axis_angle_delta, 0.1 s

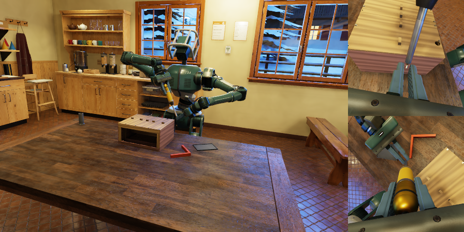R 426 9 1124, 7 44 -89, 82 -54 -20, 31. L 442 100 963, -14 -79 -60, -98 17 0, 9. Base. Camera 1799 502 1369, -92 -29 -27, -32 95 5

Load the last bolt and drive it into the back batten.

right position: 0.0 -0.1 0.4; rotation: 0.98 -0.16 0.09 0.1; gripper: 0.0
left position: 0.0 0.0 0.0; rotation: 0.77 -0.64 -0.05 0.1; gripper: 1.0
base: 0.0 0.0 0.0
